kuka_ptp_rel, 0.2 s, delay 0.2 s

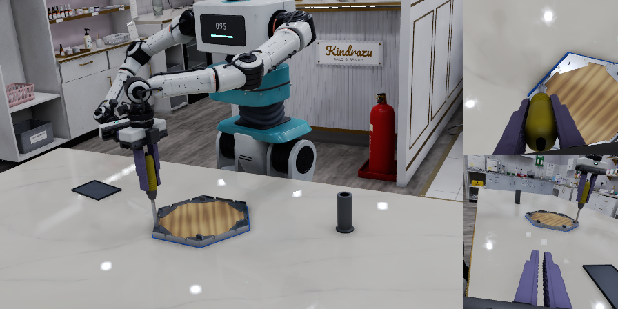R joints 18 70 -61 80 -13 66 -131, 361 -261 93, 17 96 -23, 98 -17 0, 8. L joints 76 13 -72 44 70 -91 126, 619 164 141, -1 0 -100, -99 -11 0, 33. Torso joints 409. Base. Camera 1464 1359 721, -66 -68 -34, -70 71 -7

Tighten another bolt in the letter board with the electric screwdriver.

R: PTP_REL {A1 0.03, A2 0.13, A3 0.04, A4 0.05, A5 0.08, A6 0.12, A7 0.08}
R: GRIP(8.9)
L: PTP_REL {A1 0.99, A2 0.04, A3 -2.07, A4 -0.34, A5 2.10, A6 0.51, A7 -23.34}
L: GRIP(23.9)
SET_torso({t1 -1.6})
